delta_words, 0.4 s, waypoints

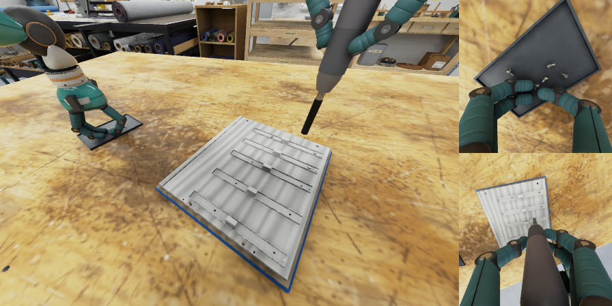R 129 29 215, 2 100 -4, 75 -4 -67, 21, tips 0 -18 143, 12 20 145, -12 19 146. L -346 276 347, 0 100 0, 98 0 22, 6, tips 0 12 129, 12 -11 130, -12 -11 130. Base. Head 15 45. Camera 278, 0 71 71, 100 0 0

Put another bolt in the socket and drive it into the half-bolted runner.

R left 89 up 36 near 6 ccw 36 close 15t500523489i500478491m500484494 L left 1 down 2 open 1t500500500i500500500m500500501 B500500500 E499500
